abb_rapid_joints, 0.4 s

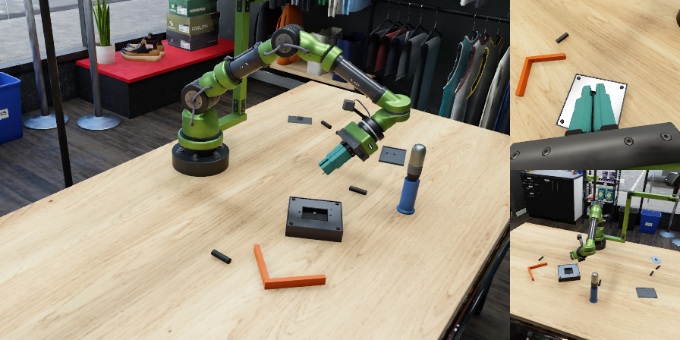R joints -15 47 -3 70 -75 128 -83, 425 -17 150, -45 -62 -64, -81 59 -1, 6. Camera 931 -1023 732, -51 72 -48, 80 60 5
MoveAbsJ [-14.7,47.4,-3.2,69.6,-75.4,127.8,-83.2], vmax, fine, tool0;
g_MoveTo 6.1;

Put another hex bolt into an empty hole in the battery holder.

MoveAbsJ [-6.3,47.7,-3.9,61.8,-63.7,133.8,-74.7], vmax, fine, tool0;
g_MoveTo 0.1;
